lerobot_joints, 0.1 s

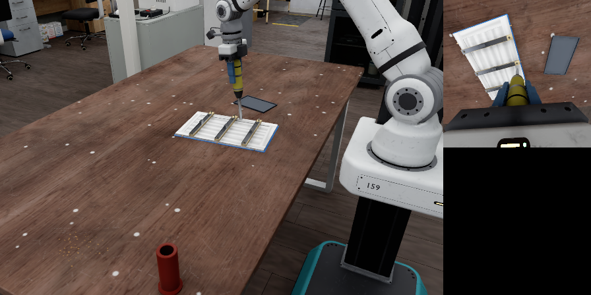R joints 107 39 85 -2 63 -12, -119 -551 165, 1 12 -99, -100 7 0, 34. Torso joints 463. Base. Camera 983 -33 603, -76 -40 -51, -46 89 0
{"j1.pos": 107.3, "j2.pos": 38.6, "j3.pos": 85.5, "j4.pos": -2.3, "j5.pos": 63.4, "j6.pos": -11.9, "grip.pos": 31, "t1.pos": 462.6, "forward.pos": 0.0, "left.pos": 0.0, "turn_left.pos": 0.0}

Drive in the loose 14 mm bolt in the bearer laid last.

{"j1.pos": 107.3, "j2.pos": 38.5, "j3.pos": 85.5, "j4.pos": -2.3, "j5.pos": 63.5, "j6.pos": -12.0, "grip.pos": 0, "t1.pos": 462.7, "forward.pos": 0.2, "left.pos": 0.0, "turn_left.pos": 0.0}
